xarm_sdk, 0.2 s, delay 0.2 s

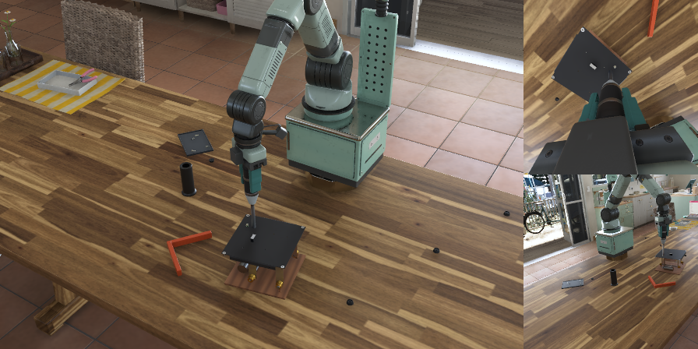R 465 -3 262, 0 0 -100, -45 -89 -1, 37. Camera 1577 808 1263, -67 -47 -58, -55 83 -4
arm.set_servo_cartesian([465.1, -3.2, 261.9, -179.6, -0.1, -26.6])
arm.set_gripper_position(336)

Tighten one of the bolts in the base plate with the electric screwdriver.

arm.set_servo_cartesian([463.7, -3.3, 262.9, -179.7, -0.3, -26.6])
arm.set_gripper_position(4)
